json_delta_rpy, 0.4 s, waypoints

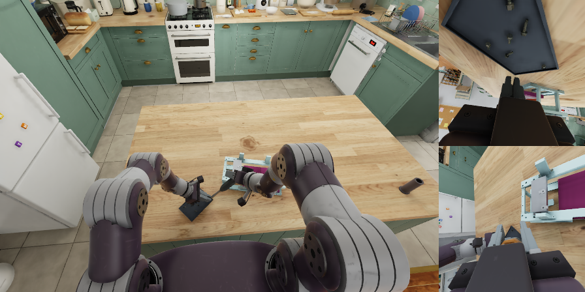R 452 -101 191, 63 44 -64, 0 -83 -56, 35. L 422 16 41, -1 -66 -75, 100 0 -1, 6. Base. Camera 20 -7 909, 64 -6 -76, -9 -100 0

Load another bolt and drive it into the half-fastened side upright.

{"right": {"position": {"x": -4.6, "y": -17.5, "z": 27.5}, "rotation": {"roll": 1.3, "pitch": 4.0, "yaw": 1.3}, "grip": 0.27}, "left": {"position": {"x": -0.9, "y": 0.2, "z": -0.1}, "rotation": {"roll": 0.9, "pitch": -0.8, "yaw": -1.8}, "grip": 0.08}, "base": {"forward": 0.0, "left": 0.2, "turn_left": 0.0}}
